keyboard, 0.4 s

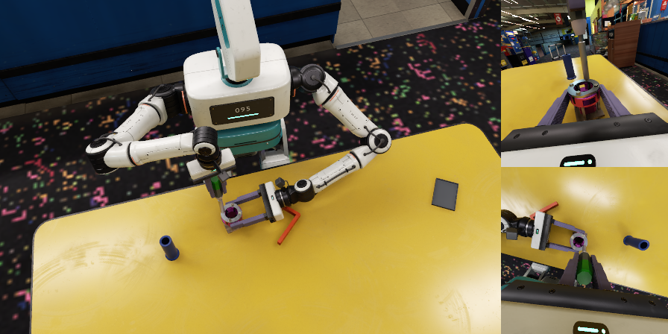R -158 1160 668, 1 100 -1, -93 1 -37, 28. L -128 1323 665, -95 22 -22, -22 0 98, 72. Base. Camera 1379, -4 84 54, 100 5 0

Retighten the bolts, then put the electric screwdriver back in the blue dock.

R> x10 L> x6
